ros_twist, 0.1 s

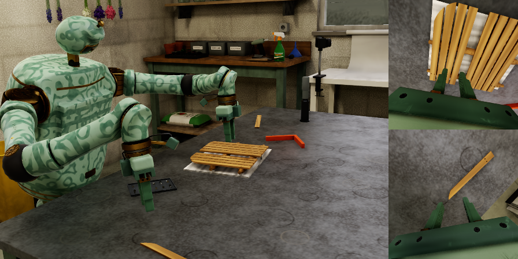R 617 -363 875, 15 -4 -99, 64 -75 13, 46. L 619 223 871, 8 -1 -100, 0 100 -1, 28. Base. Camera 1125 -1182 1314, -40 88 -26, 91 41 -4

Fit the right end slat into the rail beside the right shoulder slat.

right_twist: {linear: {x: 0.208, y: -0.073, z: -0.047}, angular: {x: 0.23, y: -0.44, z: -1.43}}
right_gripper: {position: 0.047}
left_twist: {linear: {x: -0.148, y: 0.155, z: 0.037}, angular: {x: 0.00, y: 0.07, z: 0.00}}
left_gripper: {position: 0.028}
cmd_vel: {linear: {x: 0.000, y: 0.000}, angular: {z: 0.00}}
